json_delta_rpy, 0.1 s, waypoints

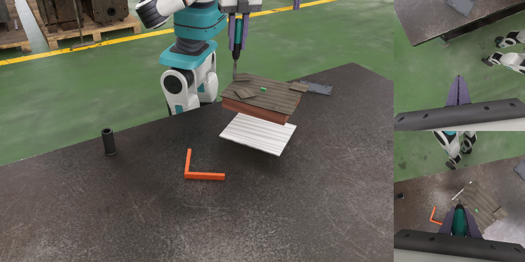R 343 -399 346, 0 0 -100, 84 54 0, 27. L 399 390 264, 0 1 -100, -76 -65 -1, 2. Base. Camera 673 -1458 802, -33 73 -59, 91 41 0

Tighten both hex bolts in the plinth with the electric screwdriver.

{"right": {"position": {"x": 35.4, "y": 8.8, "z": 4.0}, "rotation": {"roll": 0.4, "pitch": 0.0, "yaw": -39.9}, "grip": 0.00}, "left": {"position": {"x": -0.2, "y": 0.1, "z": -0.1}, "grip": 0.00}}
